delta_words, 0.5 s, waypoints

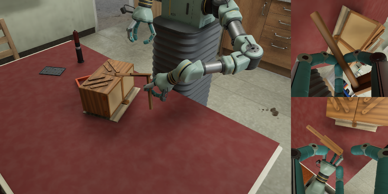R -39 454 1002, -22 95 -24, 64 33 69, 53, tips 0 -35 136, 30 17 136, -30 18 136. L 13 661 913, -63 67 39, -74 -38 -55, 11, tips 0 18 132, 10 -7 130, -9 -7 130. Base. Camera 835, 0 61 79, 100 1 0

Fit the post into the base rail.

R right 0 open 1t500500500i500500500m500499500 L left 28 up 37 away 80 tipaway 25 ccw 7 tipleft 5 close 11t500490493i501508497m501509497 B500500500
